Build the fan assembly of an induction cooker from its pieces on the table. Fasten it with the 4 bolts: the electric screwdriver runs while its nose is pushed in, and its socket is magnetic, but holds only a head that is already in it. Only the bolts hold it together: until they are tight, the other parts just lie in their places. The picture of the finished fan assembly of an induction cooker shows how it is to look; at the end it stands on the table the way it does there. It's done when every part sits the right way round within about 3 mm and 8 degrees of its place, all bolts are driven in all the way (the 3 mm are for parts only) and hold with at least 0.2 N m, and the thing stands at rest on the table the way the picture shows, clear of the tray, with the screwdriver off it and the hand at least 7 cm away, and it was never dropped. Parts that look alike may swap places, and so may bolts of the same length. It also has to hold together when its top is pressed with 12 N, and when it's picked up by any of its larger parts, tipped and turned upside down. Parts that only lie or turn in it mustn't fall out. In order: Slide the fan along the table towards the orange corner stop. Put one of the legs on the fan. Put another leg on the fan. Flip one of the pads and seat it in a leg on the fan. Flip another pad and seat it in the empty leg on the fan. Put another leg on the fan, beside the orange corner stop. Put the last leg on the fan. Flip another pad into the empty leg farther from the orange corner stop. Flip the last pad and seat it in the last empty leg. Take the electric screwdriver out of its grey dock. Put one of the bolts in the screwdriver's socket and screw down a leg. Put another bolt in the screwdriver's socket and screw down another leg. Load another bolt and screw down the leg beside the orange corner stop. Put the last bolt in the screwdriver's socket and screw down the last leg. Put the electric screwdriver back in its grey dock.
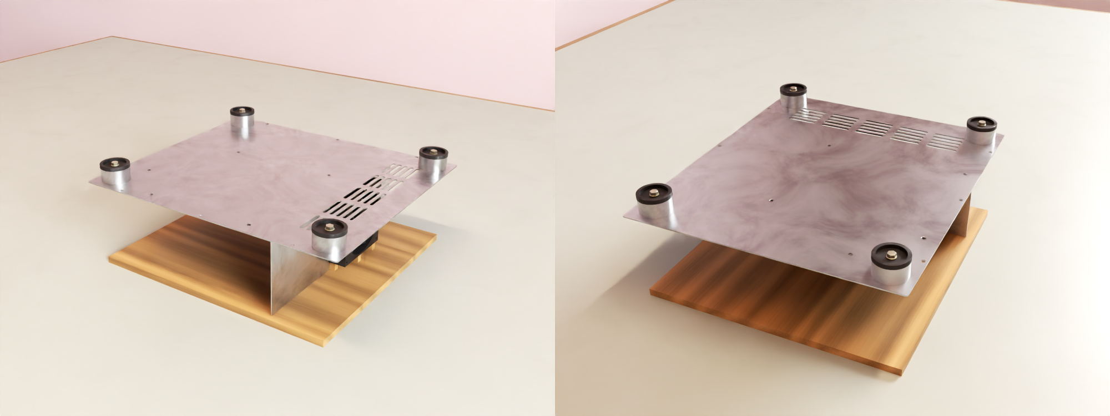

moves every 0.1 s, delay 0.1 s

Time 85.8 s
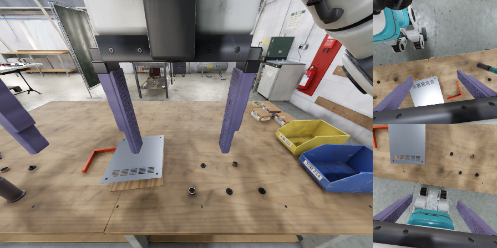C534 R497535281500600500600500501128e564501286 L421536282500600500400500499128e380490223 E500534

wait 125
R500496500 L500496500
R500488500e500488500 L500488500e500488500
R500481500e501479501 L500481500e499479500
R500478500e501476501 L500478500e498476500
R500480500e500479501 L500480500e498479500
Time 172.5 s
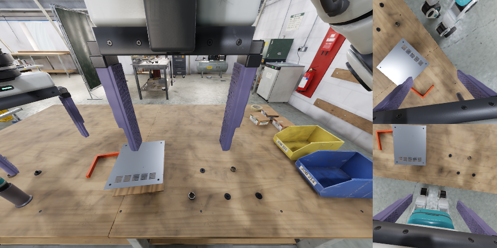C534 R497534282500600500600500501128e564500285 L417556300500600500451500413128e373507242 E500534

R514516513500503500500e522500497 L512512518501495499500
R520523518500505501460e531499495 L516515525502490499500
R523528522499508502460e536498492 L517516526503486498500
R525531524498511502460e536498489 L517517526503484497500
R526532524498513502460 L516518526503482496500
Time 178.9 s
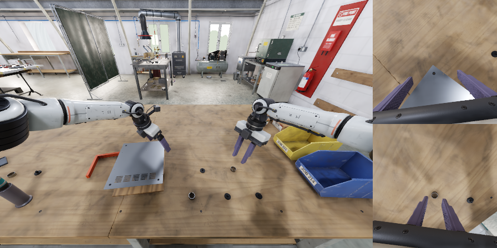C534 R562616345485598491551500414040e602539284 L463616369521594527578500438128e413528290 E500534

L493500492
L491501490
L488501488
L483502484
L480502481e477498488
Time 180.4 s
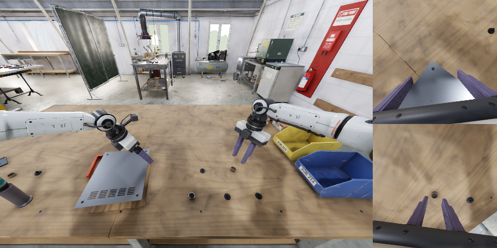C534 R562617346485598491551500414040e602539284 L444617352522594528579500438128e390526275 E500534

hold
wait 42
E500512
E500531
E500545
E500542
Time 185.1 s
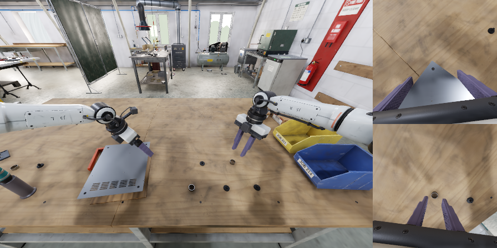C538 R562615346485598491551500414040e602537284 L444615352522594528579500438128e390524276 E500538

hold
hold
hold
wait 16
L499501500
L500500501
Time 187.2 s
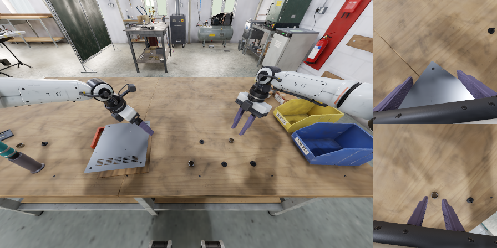C545 R562612348485598491550500414040e602534286 L444612354522594528578500438128e390521278 E500545

L501495502
L502489504500500500490
L504481505500500500460
L505475503499500500460
L515475494498500502460
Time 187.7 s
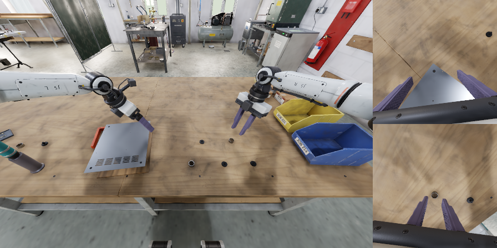C545 R562611348485598491550500414040e602534286 L446605356521594527579500438128e391520278 E500545

L527479483497501503500
L534489475496502504460
L537500470495502505460
L536508469494502505470
L536510470495503505500e527491513
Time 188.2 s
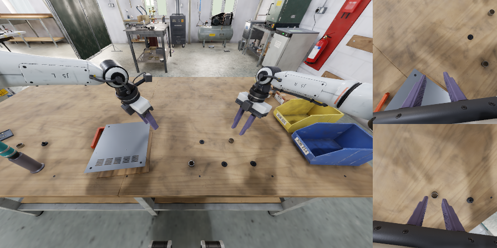C545 R562611348485598491550500414040e602534286 L462599344515597520577501436040e397512281 E500545

L536511469495503505500
L536512468494502504500
L536513469494502504500
L535513469494503504500
L535512468494503504500
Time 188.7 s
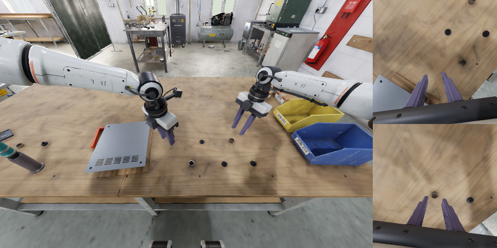C545 R562611348485598491550500414040e602534286 L482606327507599509574501432040e414509289 E500545

L535511469495502504500
L532509472496502504500
L528507476496502502500e530501504
L520504483498501501500
L512502490
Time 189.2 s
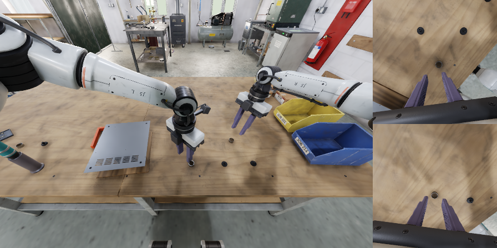C545 R562611348485598491550500414040e602534286 L499611311500600500571500430040e433510294 E500545

L506501495
hold
L501501500499500500500
hold
L500500500
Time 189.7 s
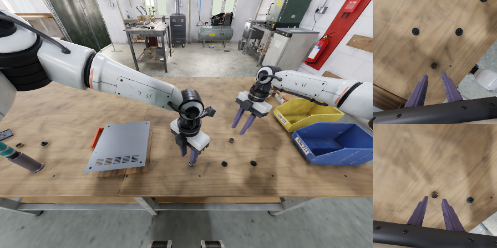C545 R562611348485598491550500414040e602534286 L502611310500600500571500430040e436510294 E500545

hold
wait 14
L501502500
L502506501
L504512504
L507518507
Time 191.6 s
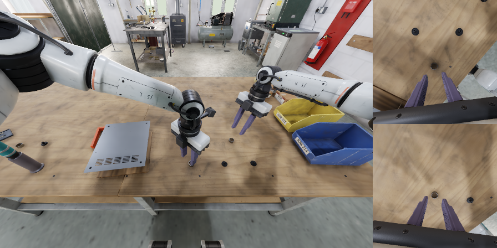C545 R562611348485598491550500414040e602534286 L502612310500600500571500430040e437511294 E500545

L508522507
L506524506
L503522504
L502518501
L500513500
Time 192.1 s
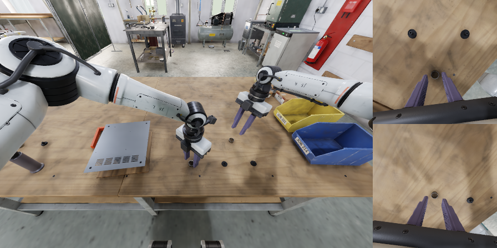C545 R562611348485598491550500414040e602534286 L505624313499600500571500430040e442520296 E500545

L500509500
L500506500
L500504500
hold
hold
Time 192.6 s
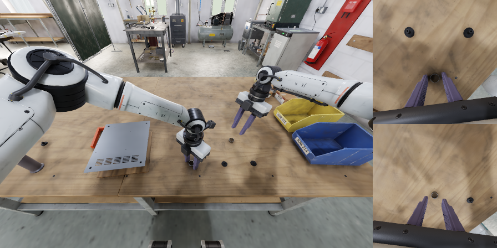C545 R562611348485598491550500414040e602534286 L505629313500600500571500430040e443523297 E500545

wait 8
L500500500500500500460
hold
hold
hold
hold
hold
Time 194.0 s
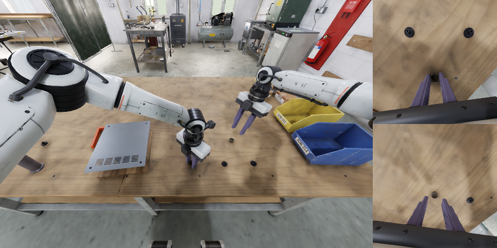C545 R562611348485598491550500414040e602534286 L505629313500600500571500430024e443523297 E500545

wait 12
L500497500
L501493500
L501487500
L499481500
L493470504
L486462509
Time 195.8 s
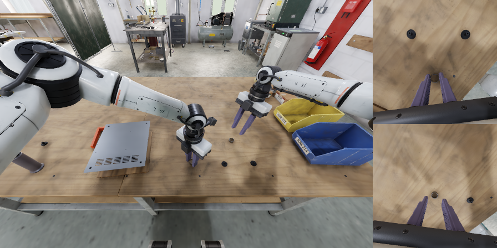C545 R562611348485598491550500414040e602534286 L505623313500600500571500430024e442519296 E500545

L478463514
L471469519
L466476523
L464483525
L463488525e476496494
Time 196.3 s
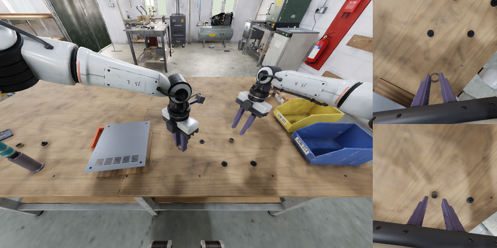C545 R562611348485598491550500414040e602534286 L492605322500600500571500430024e428511293 E500545

L461493526
R501500500 L461498527
L462502526
L462505526
L463506526
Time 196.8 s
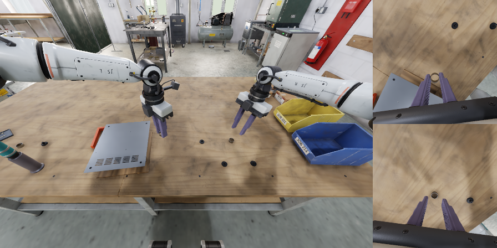C545 R562611348485598491550500414040e602534286 L471602336500600499571500430024e415512290 E500545

L463506526
L463504527
L466503524
L471501520
L480499513
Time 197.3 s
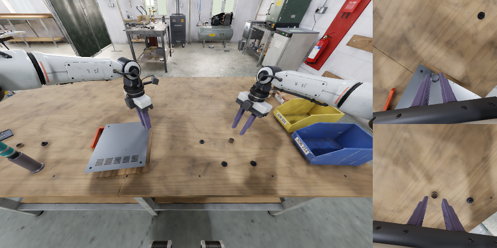C545 R562611348485598491550500414040e602534286 L450605350500600499571499430024e410518290 E500545

L488497508
hold
hold
hold
L500500500
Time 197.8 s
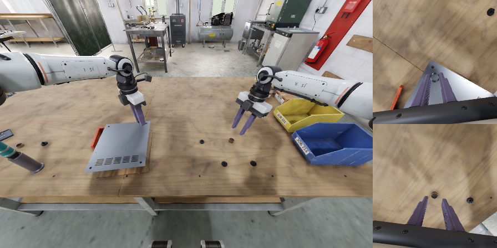C545 R562611348485598491550500414040e602534286 L444604354500600500571500430024e409520290 E500545

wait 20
L501501501
L502502503
L505503506
L508504509
L508506510
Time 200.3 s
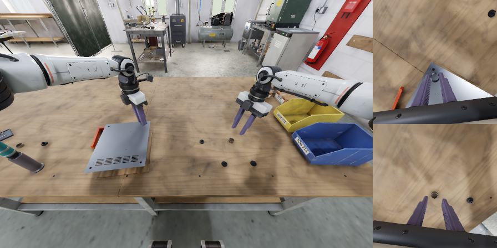C545 R562611348485598491550500414040e602534286 L446605356500600500571500430024e411521291 E500545

L506506509
L504505505
L502505502
L500504501
L499503500
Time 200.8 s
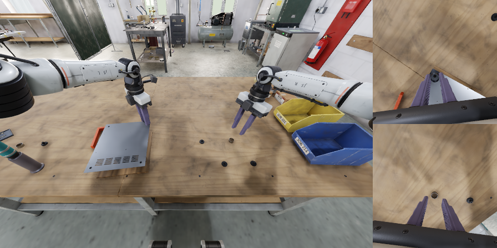C545 R562611348485598491550500414040e602534286 L448608359500600500571500430024e416524293 E500545

L499503500
hold
L499501500
hold
L500501500
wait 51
L500501500500500500515
L500501500500500500513
hold
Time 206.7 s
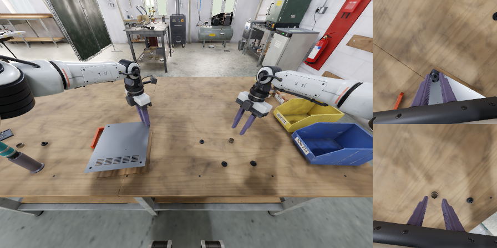C545 R562611348485598491550500414040e602534286 L448609359500600500571500430024e416524293 E500545

hold
hold
hold
L500499500
R499503500 L500497500
R497506499 L500493500
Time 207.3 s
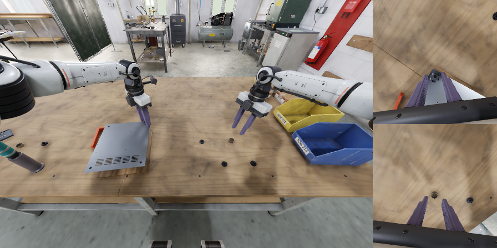C545 R562611348485598491550500414040e602534286 L448609359500600500571500430037e416524293 E500545

R496511498 L500487500e500490499
R495515497 L500481498500501500500
R494517497 L497473493500506500500
R494518498 L492468486500511500500
R495517498 L489470481500514500500
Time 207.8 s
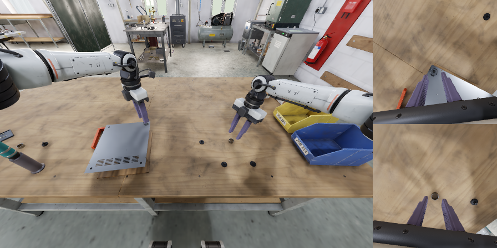C545 R559620346485598491550499414040e601537286 L447600357500600500566500425037e414520292 E500545

R498515499 L489477478500517500500
R500513499 L488482476499518500500
R500511500 L488484475499518500500
R500509500 L487486474499518500500
R500507500 L486487473499517500500
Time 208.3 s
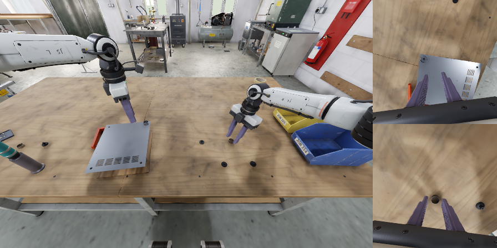C545 R558627346485598491550500414040e600541287 L440588344500600501538501408037e400511283 E500545

R500505500 L486487474499517500500e479493479
R500504500 L486487474499518500500
R500502500 L485487473499518500500
R500501500 L485487473499518500500
L486488473499517500500
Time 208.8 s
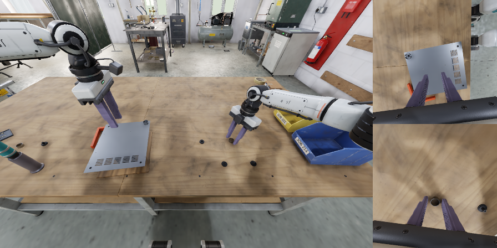C545 R558628346485598491550500414040e600542287 L432580329500600501505501400037e387508270 E500545

L486488474499517500500
L485488473499518500500
L485488472499518500500
L486487472499518500500e485502477
L486487473499517501500
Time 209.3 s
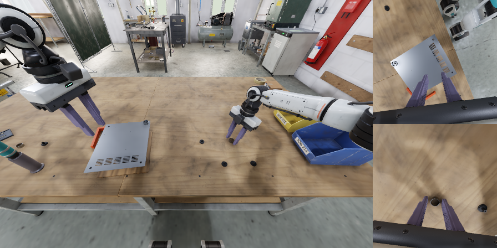C545 R559629346485598491550500414040e600542287 L424573314501600501470501404037e376510257 E500545

L486487474499514501500
L487487476499512500500
L490490482499507500500
L494494488
L497497494
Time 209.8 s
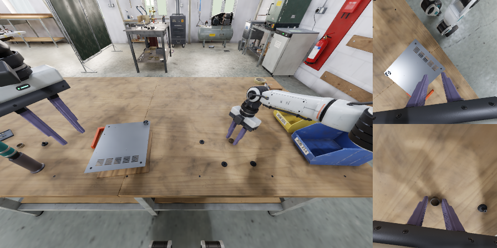C545 R559629346485598491550500414040e600543287 L418567301500600501451501413037e369514246 E500545

hold
L500500500500500500500
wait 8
R500500500500500500460
hold
hold
hold
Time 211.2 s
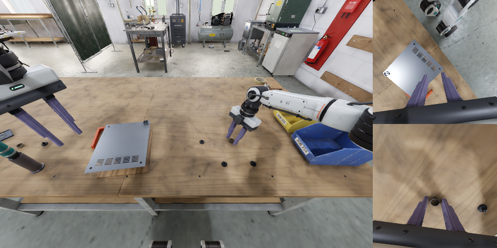C545 R559629346485598491550500414040e600543287 L417566300500600500451500413037e369514245 E500545

hold
hold
hold
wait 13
R500498500
R500495500
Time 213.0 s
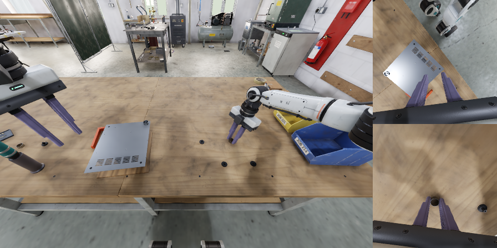C545 R559629346485598491550500414025e600542287 L417566300500600500451500413037e369514245 E500545

R500489500
R500483500
R493474497
R483464494
R472465489
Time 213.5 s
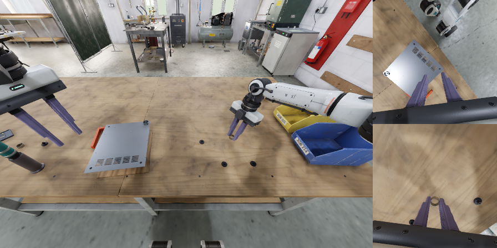C545 R556619345485598491550500414025e601539286 L417566300500600500451500413037e369514245 E500545

R462475484
R457485482e489488506
R455490482 Le501499500
R453493482
R452494482
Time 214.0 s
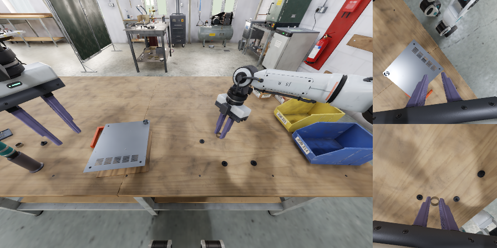C545 R534607336486599491550500414025e597530288 L417565300500600500451500413037e369514244 E500545

R452498482
R451499482
R452500481
R454499482
R454498483
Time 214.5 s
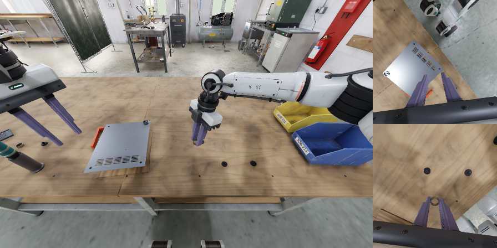C545 R507607326486599491550499414025e583529294 L417566300500600500451500413037e369513244 E500545

R454499484
R455499483
R455498481
R454497482
R453498484
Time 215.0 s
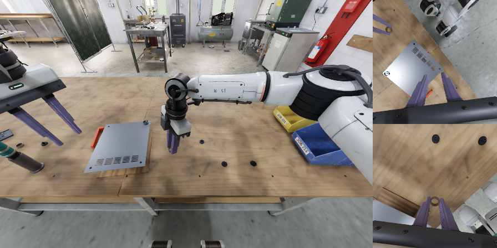C545 R482606316485599491550499414025e564529298 L417566300500600500451500413037e369513244 E500545

R456497484
R462496485
R472496489
R483497493
R492498497
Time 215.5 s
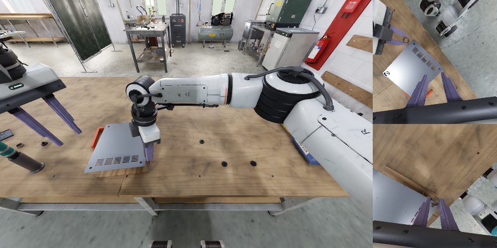C545 R462604308486599491550499414025e545529296 L417566300500600500451500413037e369513245 E500545

hold
hold
R500500500
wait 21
R499501500
R496502498
R493503496
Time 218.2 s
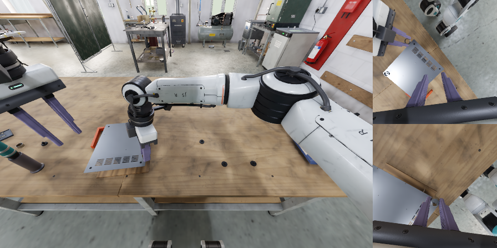C545 R460604308485598491550500414025e543529296 L417566300500600500451500413037e369513244 E500545

R490504495
R490505495
R491506495
R494506497
R497505498
